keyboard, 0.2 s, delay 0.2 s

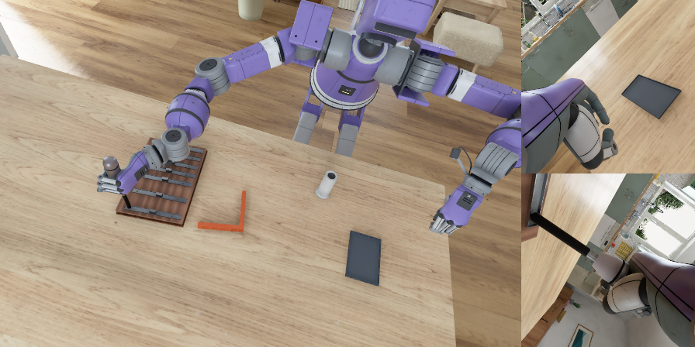R -327 745 481, -100 7 -2, 2 3 -100, 0, tips 35 64 102, 20 38 68, 5 37 67, -9 34 62. L 575 759 422, 0 100 0, 57 0 82, 1, tips 17 -35 106, 19 -59 108, 6 -44 74, -10 -40 66. Base. Camera 902, 11 81 58, 99 -13 0

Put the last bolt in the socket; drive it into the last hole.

R> middle 0 0 -2 L> x1
